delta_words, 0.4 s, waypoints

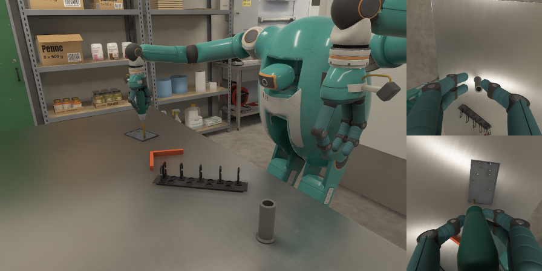R -280 345 1253, 3 100 1, 54 -2 84, 26, tips 0 -22 144, 12 21 146, -12 21 146. L 235 218 494, 0 100 0, -85 0 -52, 22, tips 0 20 145, 12 -19 147, -12 -18 146. Base. Camera 1259, -1 36 93, 100 2 0

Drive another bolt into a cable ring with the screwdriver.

R up 2 ccw 26 close 14t500524489i500480493m500479492 L away 1 tipaway 0 open 1t500499500i500500500m500500500 B500501500
